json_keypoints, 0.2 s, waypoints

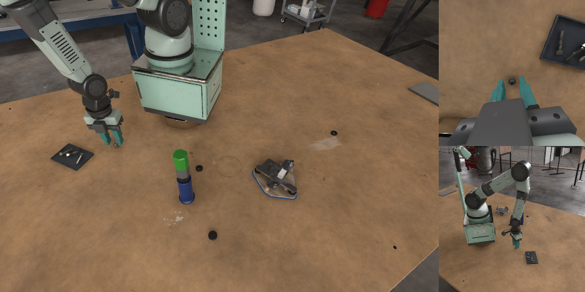R 243 -162 32, 1 0 -100, 28 -96 0, 32. Camera 656 319 605, -65 -16 -75, -27 96 3
{"arm": {"points": [241.6, -161.9, 152.4, 235.6, -137.3, 32.3, 250.2, -186.7, 32.6]}}

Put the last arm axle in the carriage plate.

{"arm": {"points": [241.5, -161.9, 140.4, 235.6, -137.3, 20.3, 250.3, -186.7, 20.6]}}
